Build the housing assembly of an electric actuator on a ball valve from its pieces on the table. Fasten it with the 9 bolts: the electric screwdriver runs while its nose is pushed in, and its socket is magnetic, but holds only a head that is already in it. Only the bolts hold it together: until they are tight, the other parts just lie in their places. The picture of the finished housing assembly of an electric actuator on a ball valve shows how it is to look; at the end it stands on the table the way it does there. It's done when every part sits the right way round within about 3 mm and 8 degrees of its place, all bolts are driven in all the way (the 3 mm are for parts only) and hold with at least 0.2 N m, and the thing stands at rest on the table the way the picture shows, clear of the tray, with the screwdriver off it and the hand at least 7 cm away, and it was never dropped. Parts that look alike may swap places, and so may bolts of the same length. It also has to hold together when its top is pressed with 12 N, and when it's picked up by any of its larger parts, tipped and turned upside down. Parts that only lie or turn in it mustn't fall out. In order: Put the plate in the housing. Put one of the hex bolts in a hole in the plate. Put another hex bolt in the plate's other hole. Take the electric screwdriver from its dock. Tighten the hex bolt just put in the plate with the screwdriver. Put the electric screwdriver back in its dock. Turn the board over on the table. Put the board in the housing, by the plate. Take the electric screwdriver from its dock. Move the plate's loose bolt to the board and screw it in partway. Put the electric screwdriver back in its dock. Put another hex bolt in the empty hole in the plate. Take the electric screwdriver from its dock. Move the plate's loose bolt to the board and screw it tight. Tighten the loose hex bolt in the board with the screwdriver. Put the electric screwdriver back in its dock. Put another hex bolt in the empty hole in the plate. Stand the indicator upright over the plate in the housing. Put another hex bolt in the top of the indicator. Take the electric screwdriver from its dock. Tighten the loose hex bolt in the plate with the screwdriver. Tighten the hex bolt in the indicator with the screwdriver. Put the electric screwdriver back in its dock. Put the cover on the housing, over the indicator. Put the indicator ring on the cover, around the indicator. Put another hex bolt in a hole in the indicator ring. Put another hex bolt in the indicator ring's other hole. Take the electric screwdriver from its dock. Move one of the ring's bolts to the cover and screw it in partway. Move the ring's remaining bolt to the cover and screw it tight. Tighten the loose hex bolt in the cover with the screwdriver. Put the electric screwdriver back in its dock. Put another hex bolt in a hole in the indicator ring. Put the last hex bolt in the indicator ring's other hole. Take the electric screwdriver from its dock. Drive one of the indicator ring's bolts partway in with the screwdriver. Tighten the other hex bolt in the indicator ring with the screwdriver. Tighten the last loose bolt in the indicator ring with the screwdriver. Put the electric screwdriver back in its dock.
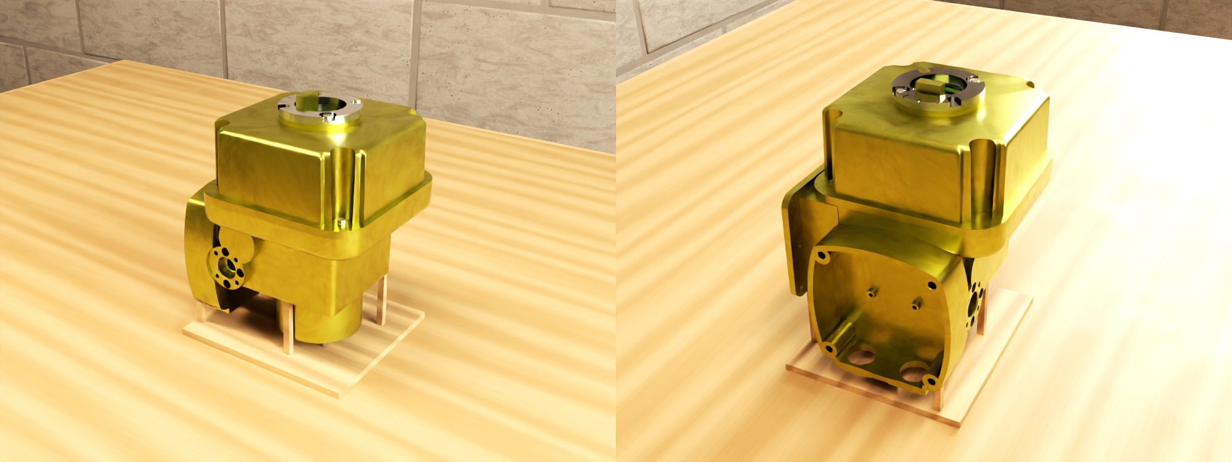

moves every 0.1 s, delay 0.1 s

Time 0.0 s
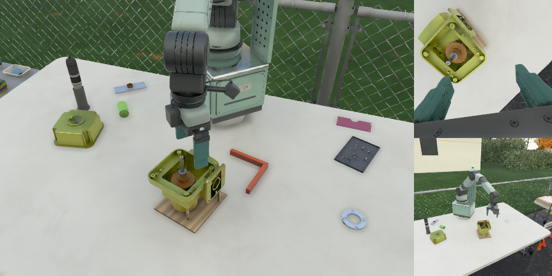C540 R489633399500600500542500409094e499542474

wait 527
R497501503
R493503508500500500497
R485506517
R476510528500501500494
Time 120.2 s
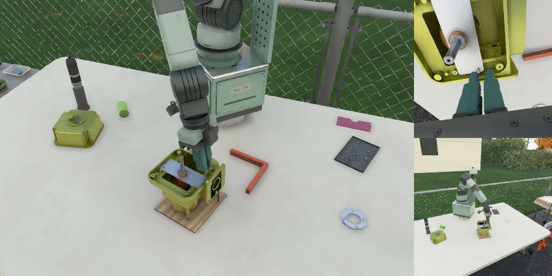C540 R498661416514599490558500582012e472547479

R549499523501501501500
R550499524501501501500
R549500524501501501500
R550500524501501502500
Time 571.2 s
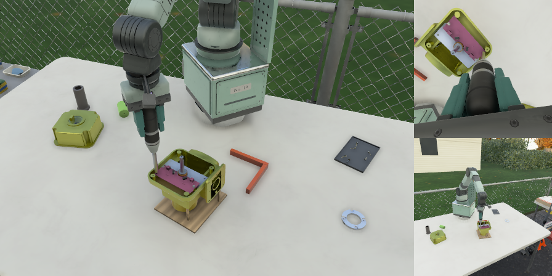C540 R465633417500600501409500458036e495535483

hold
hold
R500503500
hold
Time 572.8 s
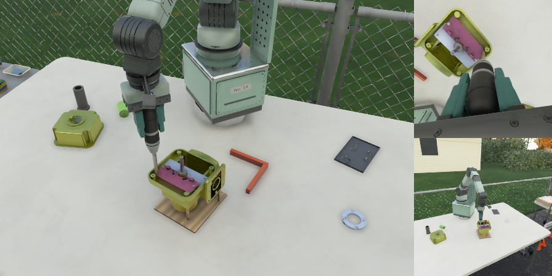C540 R465633417500600501409500458036e496536482

R500503500
hold
hold
R500503500
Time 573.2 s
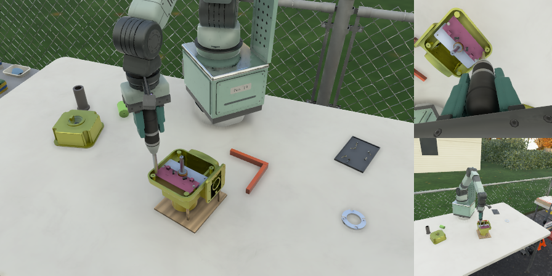C540 R465634417500600500409500458036e496536482

hold
R500504500
hold
hold
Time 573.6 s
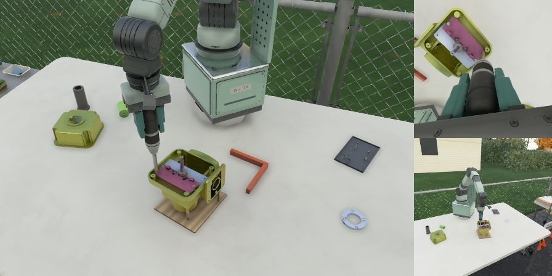C540 R465634417500600500409500458036e496536482

hold
hold
hold
hold
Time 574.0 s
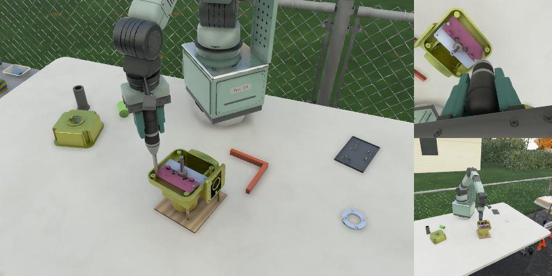C540 R465634417500600500409500458036e496536482

R500503500
hold
hold
R500503500
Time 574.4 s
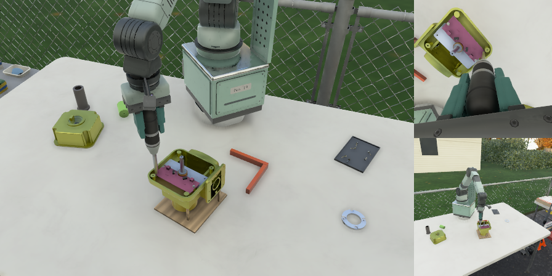C540 R465634417500600500409500458036e496536482

hold
hold
R499503500
hold
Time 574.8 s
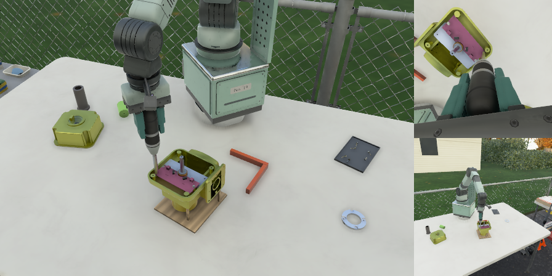C540 R465634418500600500409500458036e496536482

hold
R500503500
hold
hold
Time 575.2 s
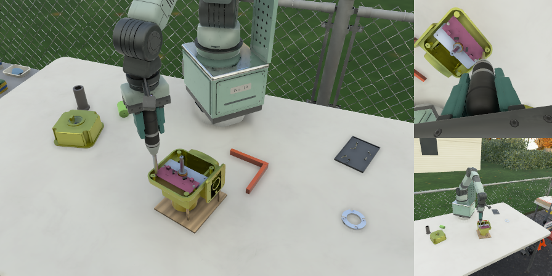C540 R465634418500600500409500458036e495536482

hold
hold
R500501500
R500498500
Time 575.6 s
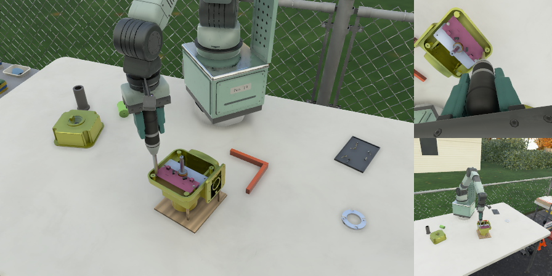C540 R465634418500600500409500458036e496536482

R500492499
R500484499
R507478496
R522480491
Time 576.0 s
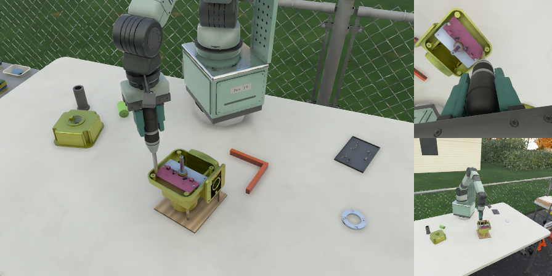C540 R465631417500600500409500458036e496535483

R536487486
R540493482
R537498483
R531499485
